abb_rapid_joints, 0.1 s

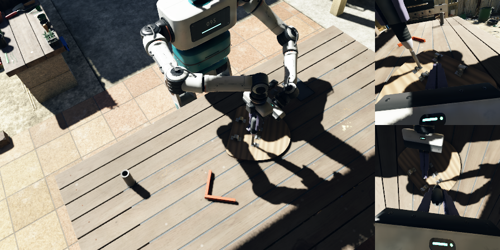R joints 94 12 -95 68 -85 88 -34, 543 -53 176, 0 -1 -100, 100 -1 0, 31. L joints 42 30 -65 75 -63 50 -84, 475 -23 35, 0 -89 -45, -100 1 0, 2. Torso joints 363. Base. Camera 1113 -584 1287, -54 21 -81, 51 85 -12
T_ROB_R: MoveAbsJ [93.7,12.0,-95.0,67.6,-85.4,87.9,-34.2], vmax, fine, tool0;
T_ROB_R: g_MoveTo 31.3;
T_ROB_L: MoveAbsJ [42.2,30.0,-64.5,74.8,-63.1,49.6,-83.6], vmax, fine, tool0;
T_ROB_L: g_MoveTo 1.8;
Set_torso [362.7];
Set_base [0.0,0.0,0.0];

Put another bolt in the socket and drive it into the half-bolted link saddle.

T_ROB_R: MoveAbsJ [93.5,12.0,-95.1,67.5,-85.4,87.6,-34.3], vmax, fine, tool0;
T_ROB_R: g_MoveTo 21.8;
T_ROB_L: MoveAbsJ [41.6,29.7,-64.5,74.0,-63.1,49.6,-84.5], vmax, fine, tool0;
T_ROB_L: g_MoveTo 0.3;
Set_base [-0.1,0.0,0.0];
